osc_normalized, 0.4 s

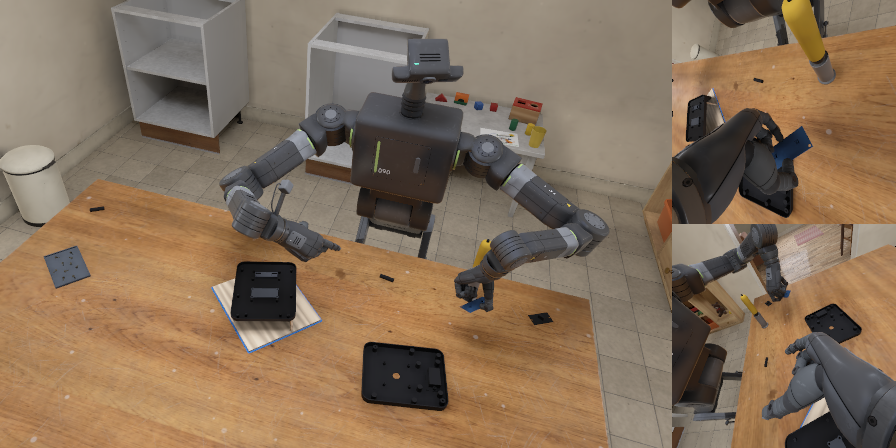R 392 -138 269, -81 13 -58, 31 93 -22, 63, tips 15 -6 125, 16 99 126, 6 43 74, -10 40 66, -21 39 59. L 385 279 152, 32 18 -93, 62 70 35, 18, tips 17 -23 107, 17 -68 108, 7 -44 66, -10 -42 59, -22 -41 53. Base. Camera 1323 106 1126, -75 -17 -65, -27 96 7

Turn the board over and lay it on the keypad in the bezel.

[0.012, 0.240, -0.048, 0.088, 0.441, 0.053, -0.30, 0.000, 0.000, 0.000, 0.000, 0.000, 0.000, 0.000, 0.000, 0.000, 0.000, 0.000, 0.000, 0.000, 0.000, 0.000, -0.074, -0.375, 0.212, 0.098, -0.150, -0.282, 0.94, 0.000, 0.000, 0.000, 0.000, 0.000, 0.000, 0.000, 0.000, 0.000, 0.000, 0.000, 0.000, 0.000, 0.000, 0.000, 0.000, 0.000, 0.000]
